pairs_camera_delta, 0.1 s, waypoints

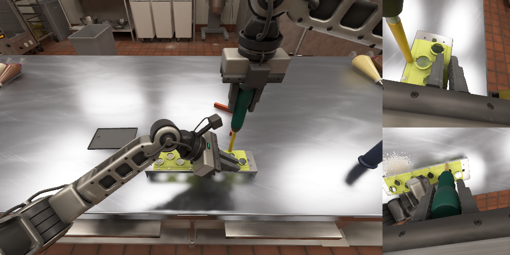R 115 -50 387, 0 68 73, 100 0 0, 34. L 115 100 455, 82 40 40, 0 71 -70, 10. Base. Head 0 45. Camera 451, 0 -71 -71

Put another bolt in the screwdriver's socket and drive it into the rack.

R: position x=+0 y=+3 z=+3 rotation rx=+0.0 ry=-0.2 rz=+0.1 grip=-10 | L: position x=+0 y=+1 z=+2 rotation rx=-0.2 ry=+0.1 rz=-0.1 grip=-1 | base forward=+1 left=+0 turn_left=+0.0 | head pan=-0.2 tilt=-0.7
